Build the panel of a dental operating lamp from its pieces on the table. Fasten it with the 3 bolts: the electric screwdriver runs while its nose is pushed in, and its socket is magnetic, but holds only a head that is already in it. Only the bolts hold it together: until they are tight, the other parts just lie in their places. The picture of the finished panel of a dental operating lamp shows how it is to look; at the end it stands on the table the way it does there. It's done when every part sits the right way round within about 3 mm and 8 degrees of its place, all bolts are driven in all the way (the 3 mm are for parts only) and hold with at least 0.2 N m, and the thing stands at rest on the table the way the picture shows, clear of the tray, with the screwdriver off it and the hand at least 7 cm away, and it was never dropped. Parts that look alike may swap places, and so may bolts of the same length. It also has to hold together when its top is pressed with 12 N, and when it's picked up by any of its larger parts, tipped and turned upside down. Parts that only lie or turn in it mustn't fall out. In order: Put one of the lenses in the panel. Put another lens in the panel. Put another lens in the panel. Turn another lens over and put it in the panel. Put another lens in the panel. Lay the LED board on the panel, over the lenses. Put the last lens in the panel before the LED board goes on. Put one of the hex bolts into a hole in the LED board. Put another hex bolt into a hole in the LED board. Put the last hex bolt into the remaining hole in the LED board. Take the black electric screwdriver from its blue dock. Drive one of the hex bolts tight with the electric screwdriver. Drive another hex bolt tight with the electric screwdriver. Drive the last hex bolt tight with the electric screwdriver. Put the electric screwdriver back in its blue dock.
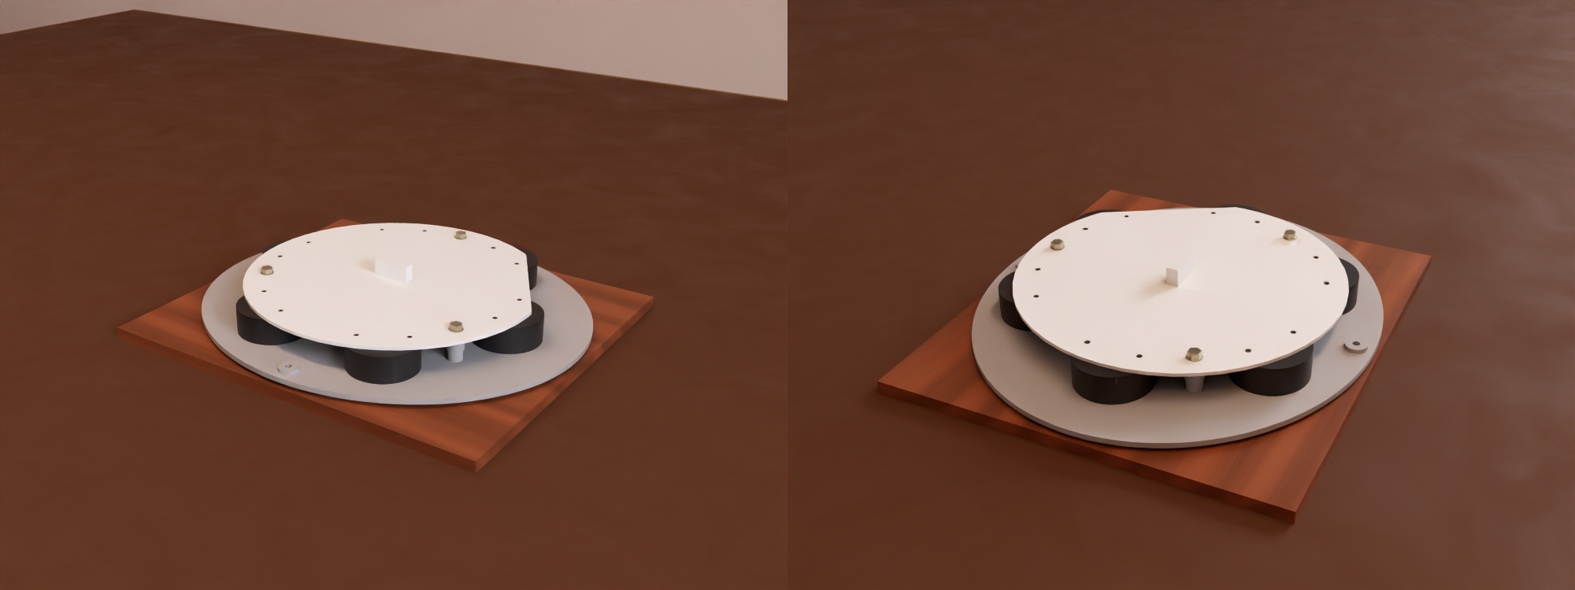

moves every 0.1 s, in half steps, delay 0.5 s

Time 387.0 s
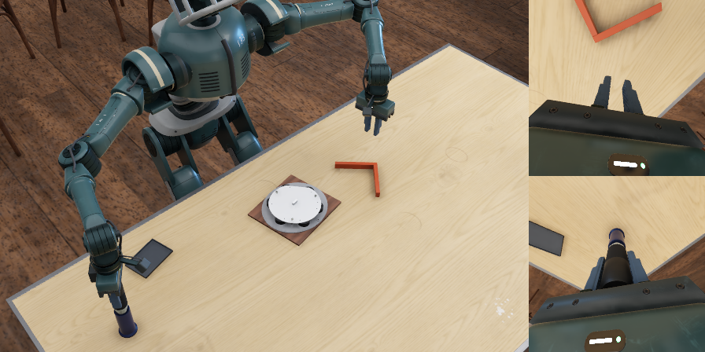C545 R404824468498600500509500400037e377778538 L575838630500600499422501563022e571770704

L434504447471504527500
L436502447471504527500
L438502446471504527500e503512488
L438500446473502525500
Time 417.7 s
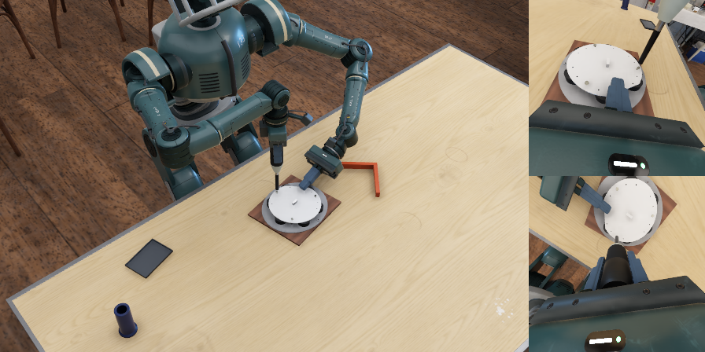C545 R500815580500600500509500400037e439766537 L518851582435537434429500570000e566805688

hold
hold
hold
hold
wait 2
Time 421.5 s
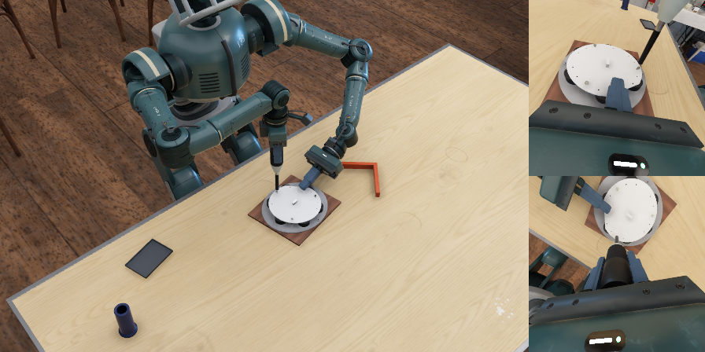C545 R500815580500600500509500400037e439766537 L518851582435537434429500570000e566805689

hold
hold
hold
hold
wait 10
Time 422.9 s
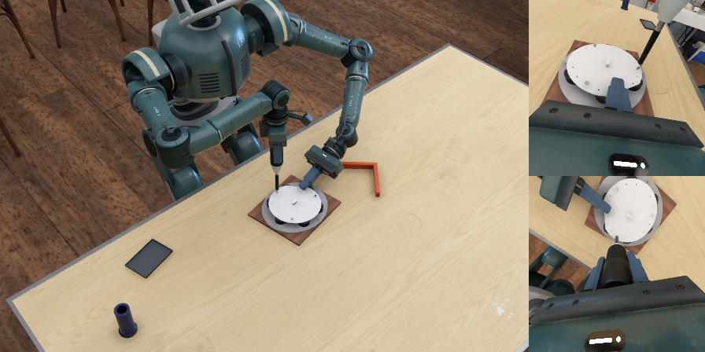C545 R500815580500600500509500400037e439766537 L518851582435537434429500570000e566805689

hold
hold
hold
hold
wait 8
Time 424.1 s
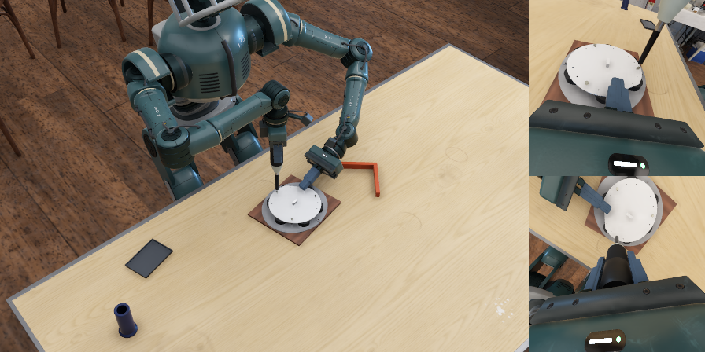C545 R500815580500600500509500400037e439766537 L518851582435537434429500570000e566805689

hold
hold
hold
hold
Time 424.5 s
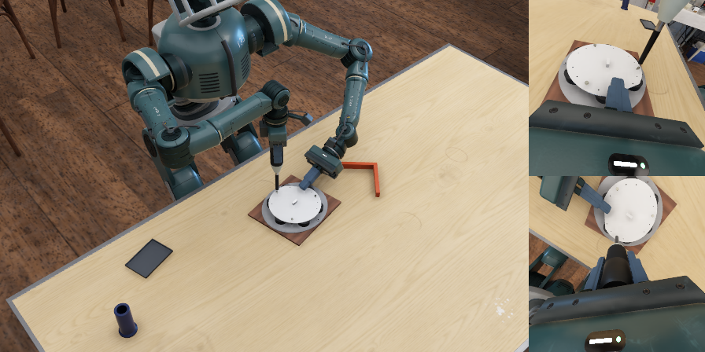C545 R500815580500600500509500400037e439766537 L518851582435537434429500570000e566805689

hold
hold
hold
hold
hold
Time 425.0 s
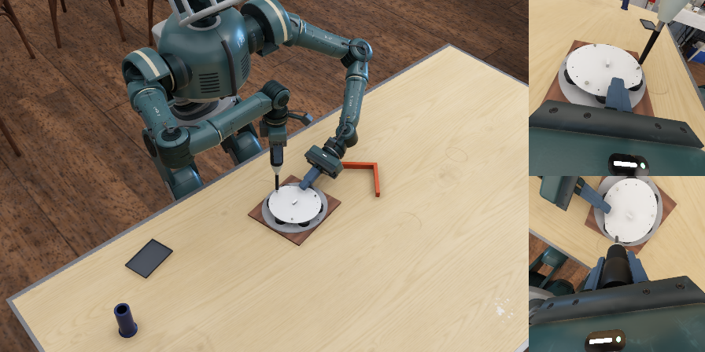C545 R500815580500600500509500400037e439766537 L518851582435537434429500570000e566805689

hold
hold
hold
hold
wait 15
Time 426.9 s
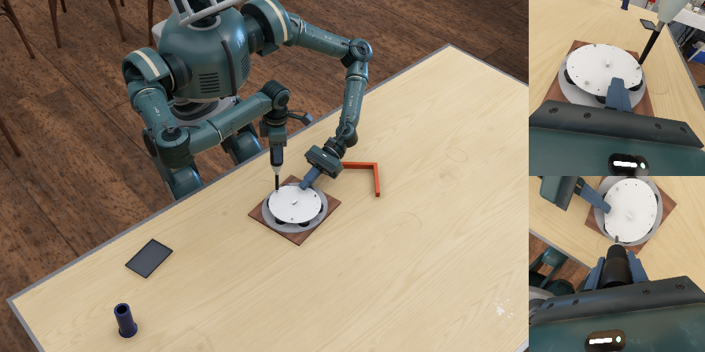C545 R500815580500600500509500400037e439766537 L518851582435537434429500570000e566805689

hold
hold
hold
hold
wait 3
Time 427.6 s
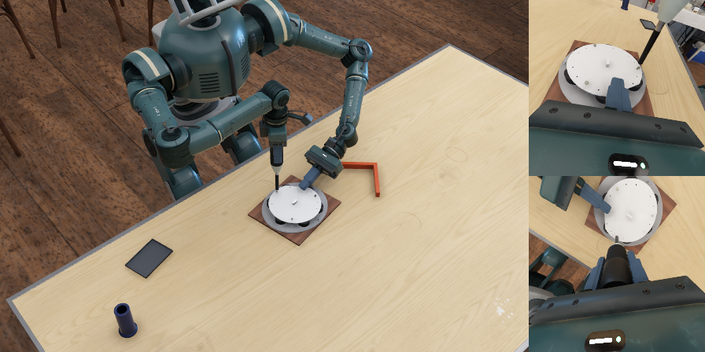C545 R500815580500600500509500400037e439766537 L518851582435537434429500570000e566805689

hold
hold
hold
hold
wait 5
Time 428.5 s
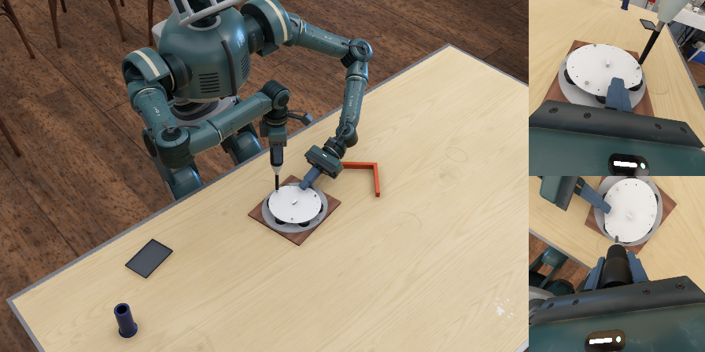C545 R500815580500600500509500400037e439766537 L518851582435537434429500570000e566805689

hold
hold
hold
hold
hold
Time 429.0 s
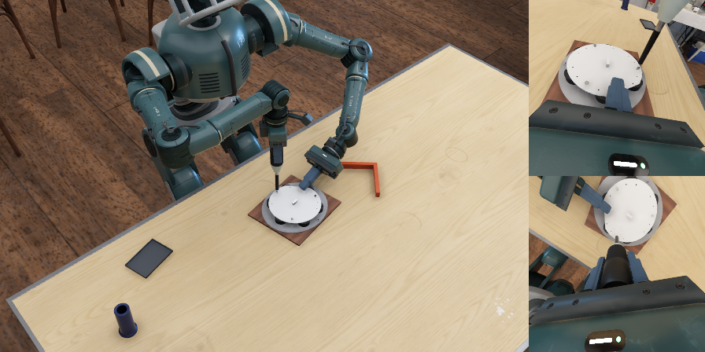C545 R500815580500600500509500400037e439766537 L518851582435537434429500570000e566805689

hold
hold
hold
hold
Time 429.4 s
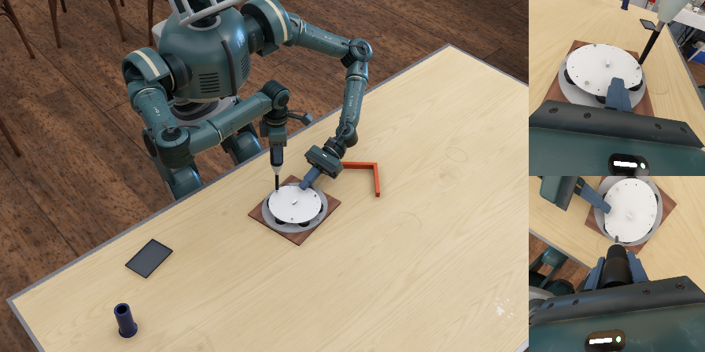C545 R500815580500600500509500400037e439766537 L518851582435537434429500570000e566805689

hold
hold
hold
hold
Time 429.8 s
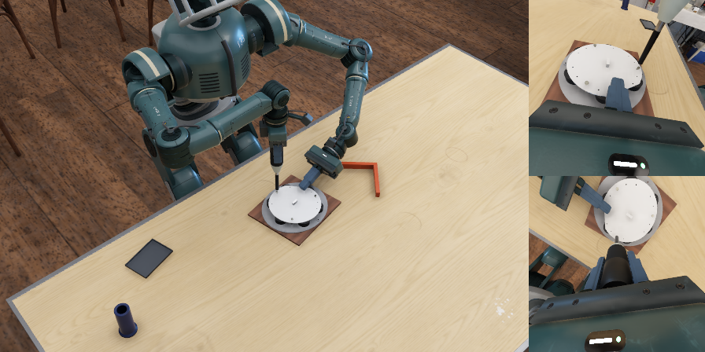C545 R500815580500600500509500400037e439766537 L518851582435537434429500570000e566805689

hold
hold
hold
hold
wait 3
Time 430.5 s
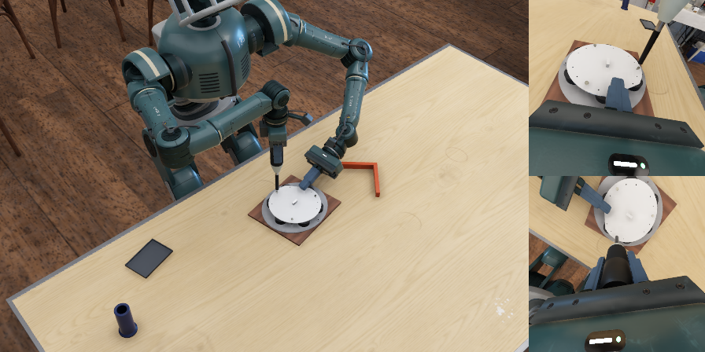C545 R500815580500600500509500400037e439766537 L518851582435537434429500570000e566805689

hold
hold
hold
hold
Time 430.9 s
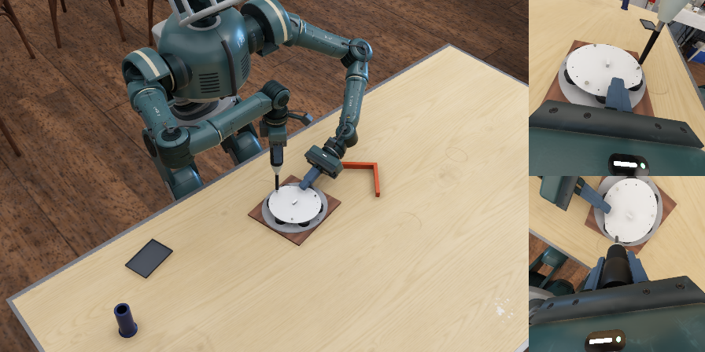C545 R500815580500600500509500400037e439766537 L518851582435537434429500570000e566805689

hold
hold
hold
hold
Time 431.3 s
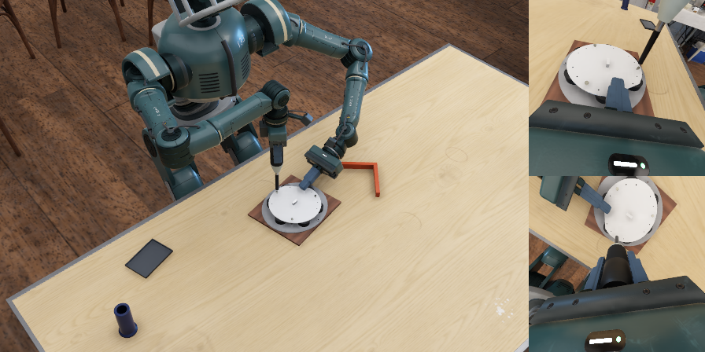C545 R500815580500600500509500400037e439766537 L518851582435537434429500570000e566805689

hold
hold
hold
hold
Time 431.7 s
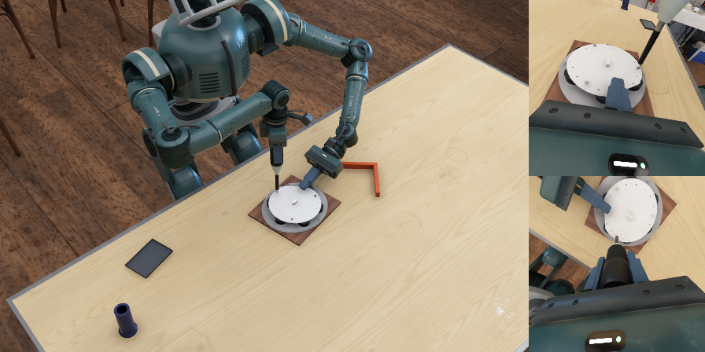C545 R500815580500600500509500400037e439766537 L518851582435537434429500570000e566805689

hold
R500500500
R500502500
R500504502
R500506502
R500508502
R500506500
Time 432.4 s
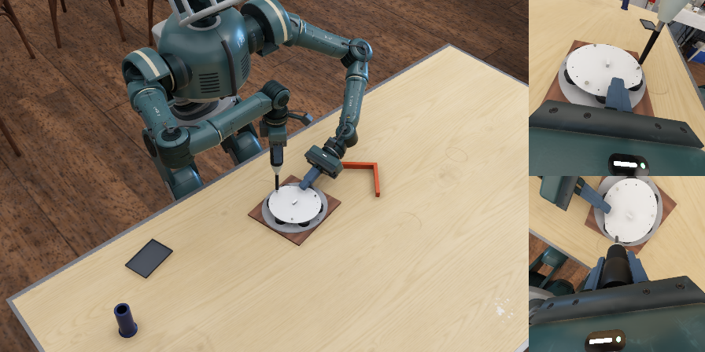C545 R500815580500600500509500400037e439766537 L518851582435537434429500570000e566805688

R500504500
R500502500
R500502500
R500502500
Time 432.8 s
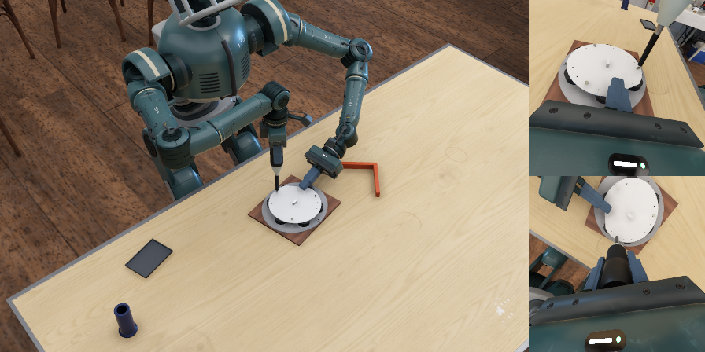C545 R500816581500600500509500400037e439767537 L518851582435537434429500570000e566805688

hold
hold
hold
hold
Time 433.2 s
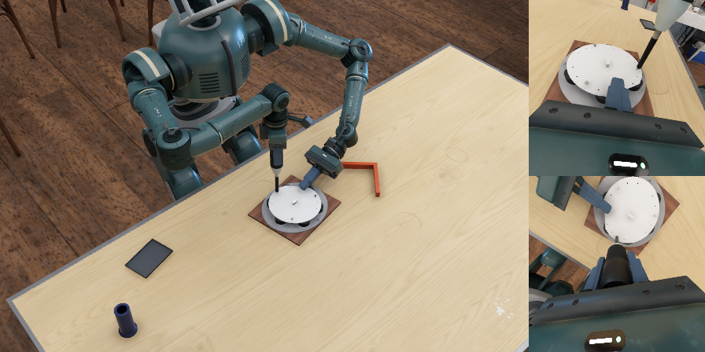C545 R500817581500600500509500400037e439767537 L518851582435537434429500570000e566805688

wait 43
R502502500
hold
hold
R502502498502500500500
hold
R504502498
hold
hold
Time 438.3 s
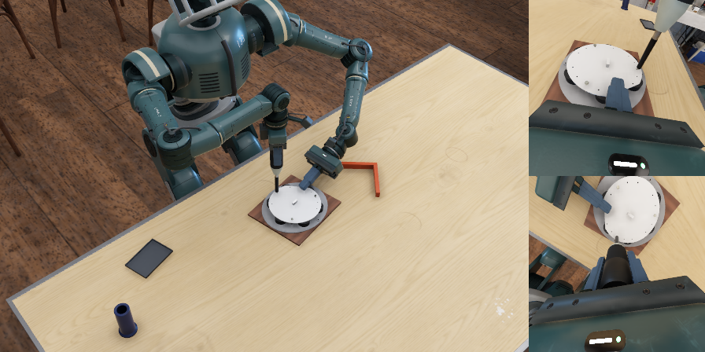C545 R500818581499600499509499400037e439767537 L518851582435537434429500570000e566805688

hold
hold
hold
hold
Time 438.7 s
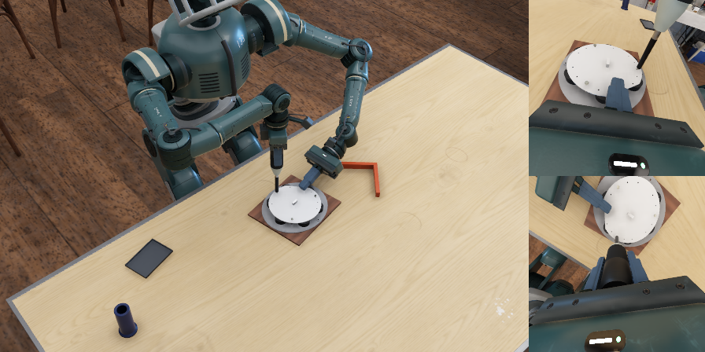C545 R500818580499600500509500400037e439768537 L518851582435537434429500570000e566805688

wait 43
R502500498
hold
hold
R502498500
hold
hold
R502498498
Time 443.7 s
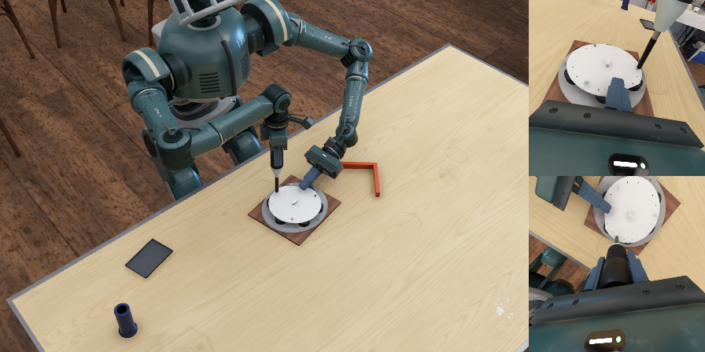C545 R500818580499600501509501400037e439768537 L518851582435537434429500570000e566805688

hold
hold
hold
hold
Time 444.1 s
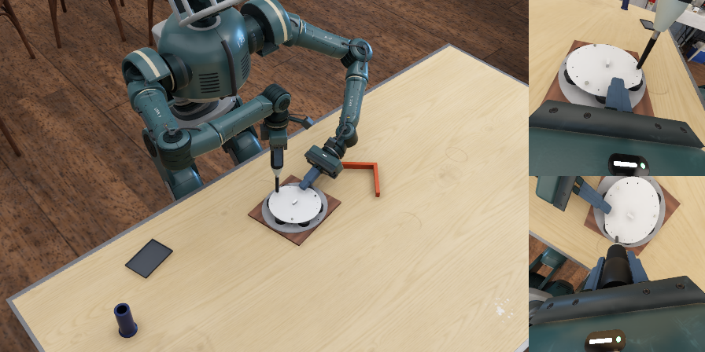C545 R501817580499600500509500400037e439768537 L518851582435537434429500570000e566805688

hold
hold
hold
hold
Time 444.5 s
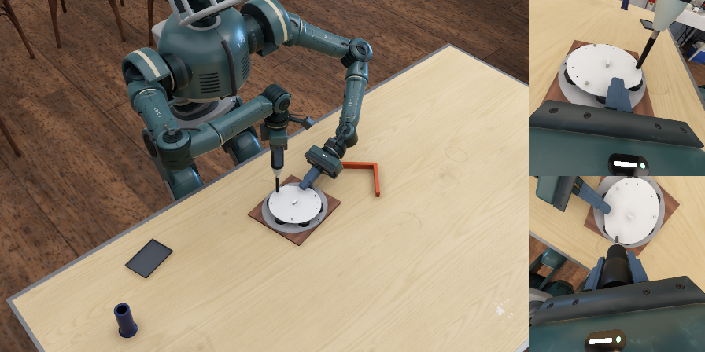C545 R501817580500600500509500400037e439768537 L518851582435537434429500570000e566805688

hold
hold
hold
hold
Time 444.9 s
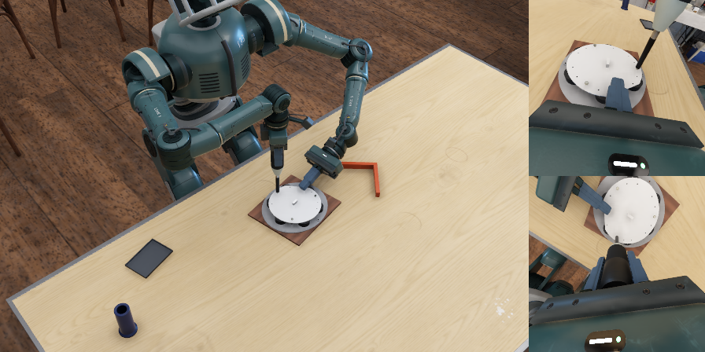C545 R501817580500600500509500400037e439768537 L518851582435537434429500570000e566805688

hold
hold
hold
hold
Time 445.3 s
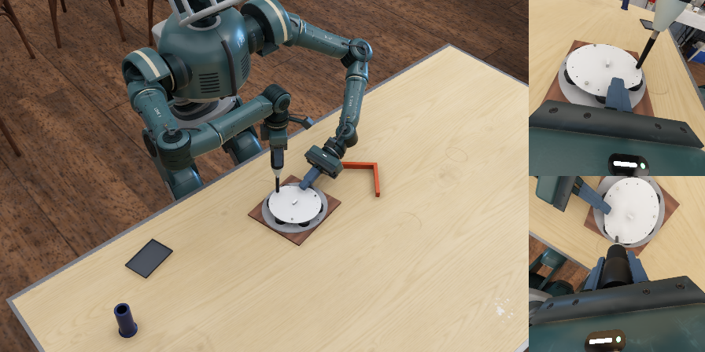C545 R501817580500600500509500400037e439768537 L518851582435537434429500570000e566805688

hold
hold
hold
hold
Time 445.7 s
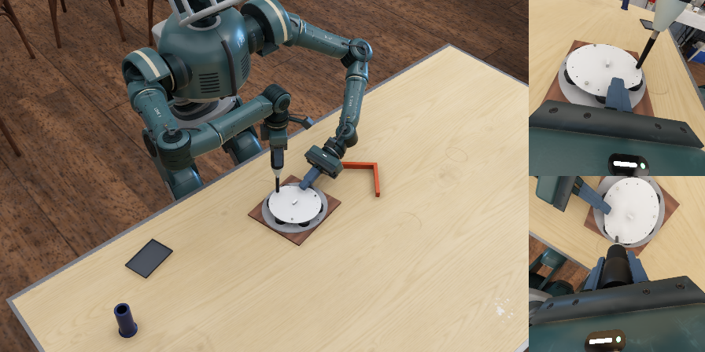C545 R501817580500600500509500400037e439768537 L518851582435537434429500570000e566805688

hold
hold
hold
hold
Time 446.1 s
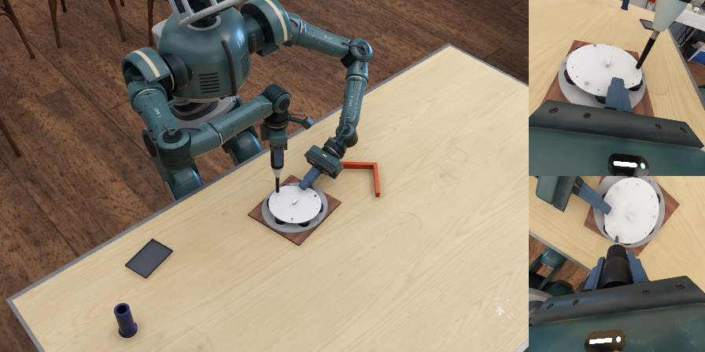C545 R501817580500600500509500400037e439768537 L518851582435537434429500570000e566805688

hold
hold
hold
hold
hold
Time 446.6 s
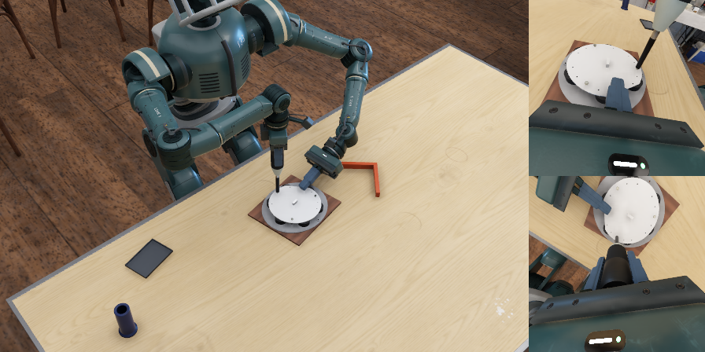C545 R501817580500600500509500400037e439768537 L518851582435537434429500570000e566805688

hold
hold
hold
hold
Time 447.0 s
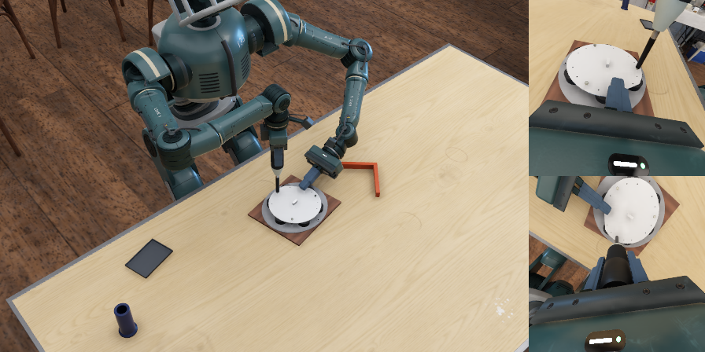C545 R501817580500600500509500400037e439768537 L518851582435537434429500570000e566805688

hold
hold
hold
hold
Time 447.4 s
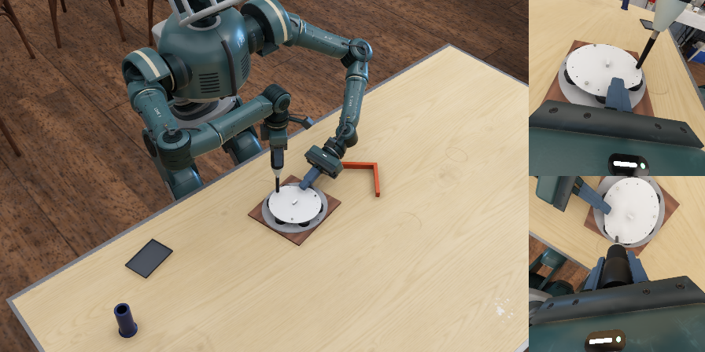C545 R501817580500600500509500400037e439768537 L518851582435537434429500570000e566805688

hold
hold
hold
hold
hold
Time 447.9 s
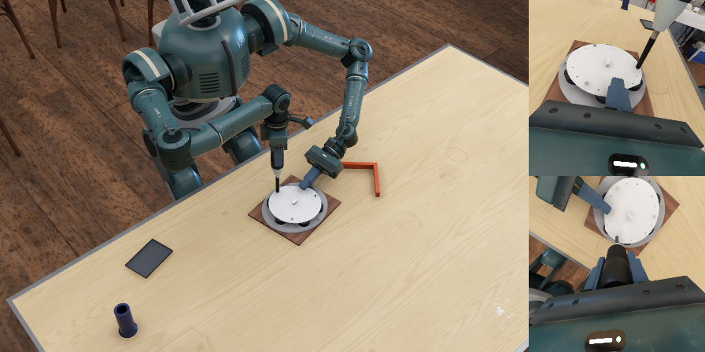C545 R501817580500600500509500400037e439768537 L518851582435537434429500570000e566805688

hold
hold
hold
hold
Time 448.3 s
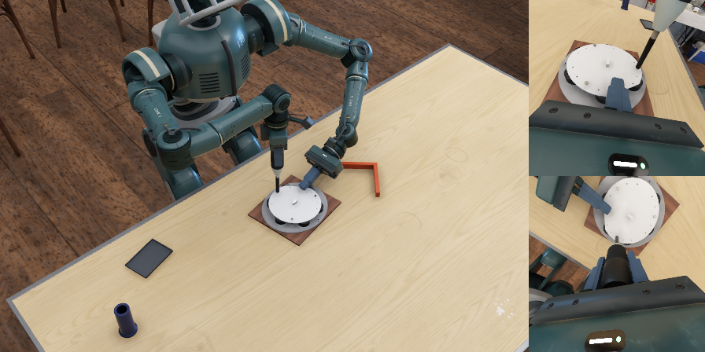C545 R501817580500600500509500400037e439768537 L518851582435537434429500570000e566805688

hold
R500498500
hold
R498500500
R500502500
R500504500
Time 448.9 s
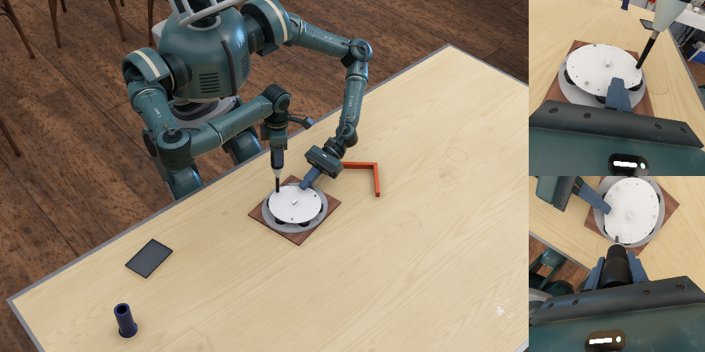C545 R501817580500600500509500400037e439768537 L518851582435537434429500570000e566805688

R500506500
R498508500
R498512500
R498512500
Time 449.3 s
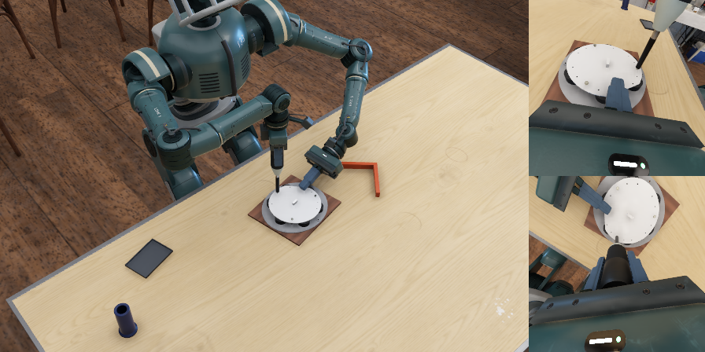C545 R501817580500600500509500400037e439768537 L518851582435537434429500570000e566805688

R500512498
R500512498
R498512498
hold
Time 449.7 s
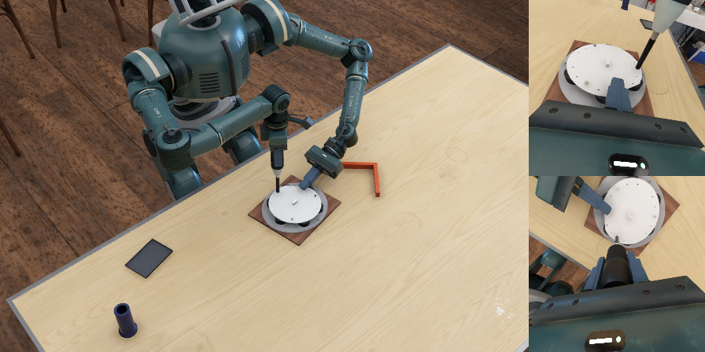C545 R501818580500600500509500400037e439768537 L518851582435537434429500570000e566805688

hold
R500514500
hold
hold
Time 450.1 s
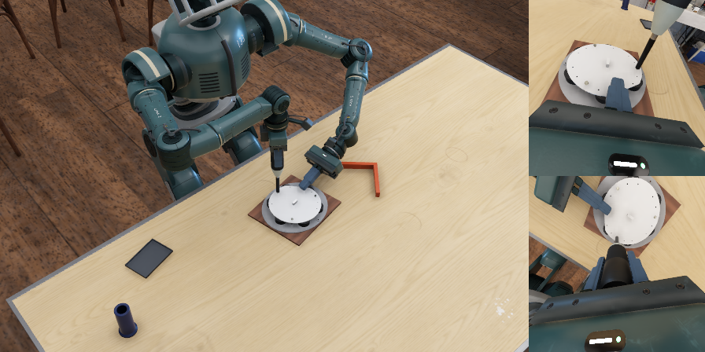C545 R501819580500600500509500400037e439768537 L518851582435537434429500570000e566805688

hold
hold
hold
hold
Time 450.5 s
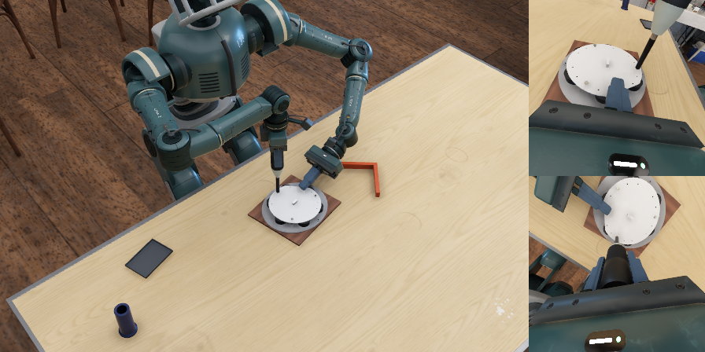C545 R501819580500600500509500400037e439768537 L518851582435537434429500570000e566805688

hold
R498516498
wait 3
R500518500
hold
hold
R498518498
hold
hold
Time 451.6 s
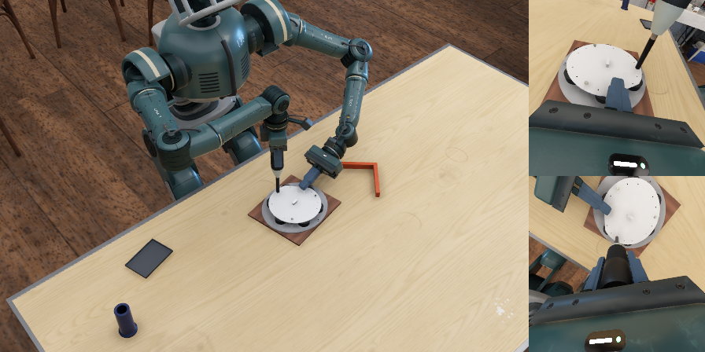C545 R501819580500600500509500400037e439768537 L518851582435537434429500570000e566805688

hold
hold
hold
hold
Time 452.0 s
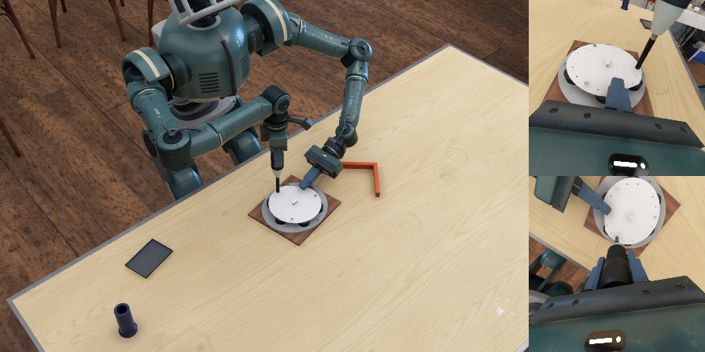C545 R501819580500600500509500400037e439768537 L518851582435537434429500570000e566805688

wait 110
R500514498
R500512498
R498508498
R498504500
R498500500
R500500500
R498500500
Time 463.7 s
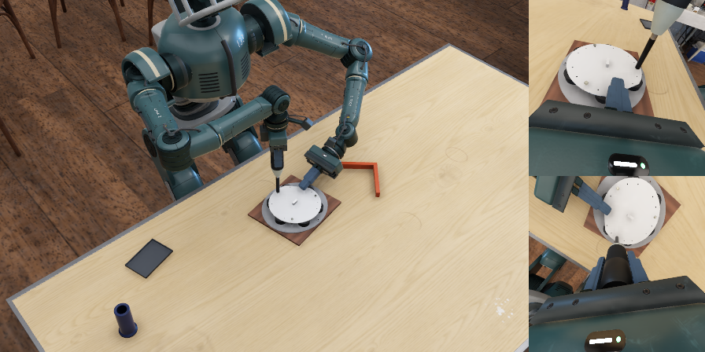C545 R501819580500600500509500400037e439768537 L518851582435537434429500570000e566805688

R498500500
hold
R500500498
hold
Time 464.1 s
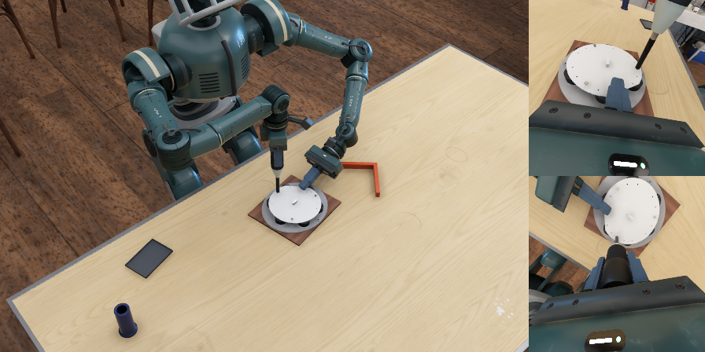C545 R501818580500600500509500400037e439768537 L518851582435537434429500570000e566805688

hold
R498500500
hold
hold
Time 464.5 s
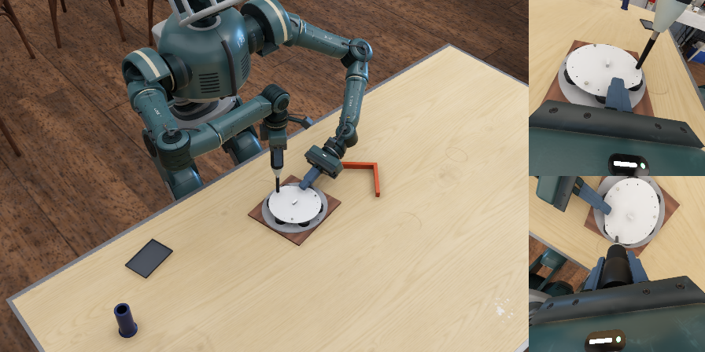C545 R501818580501600500509500400037e439768537 L518851582435537434429500570000e566805688

hold
hold
hold
hold
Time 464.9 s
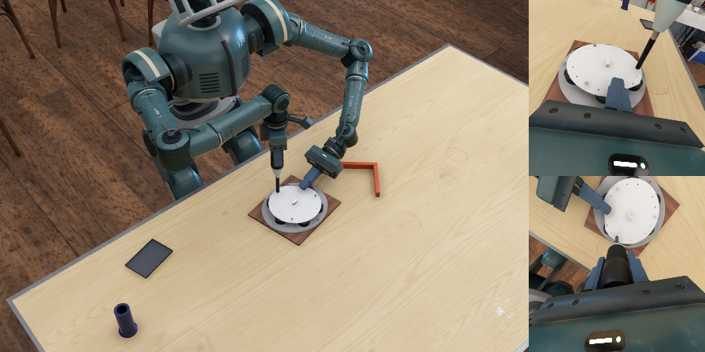C545 R501818580501600500509500400037e439768537 L518851582435537434429500570000e566805688

hold
hold
hold
hold
hold
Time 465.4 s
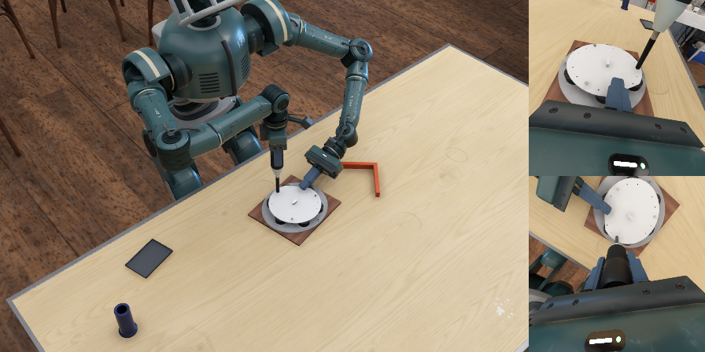C545 R501818580501600500509500400037e438768537 L518851582435537434429500570000e566805688

hold
hold
hold
hold
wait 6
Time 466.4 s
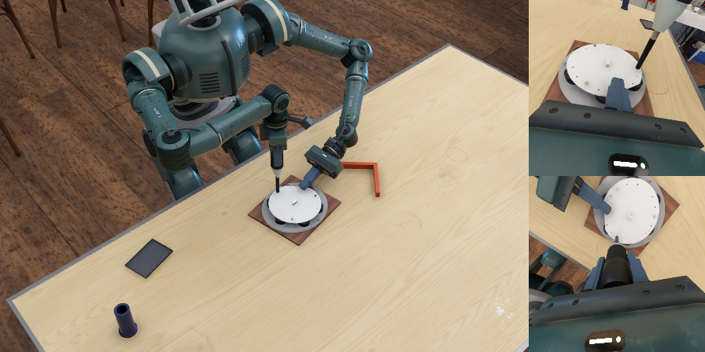C545 R500818580500600500509500400037e439768537 L518851582435537434429500570000e566805688

hold
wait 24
R500502500500498502500
R500500500500490502500
R500500500500482502500
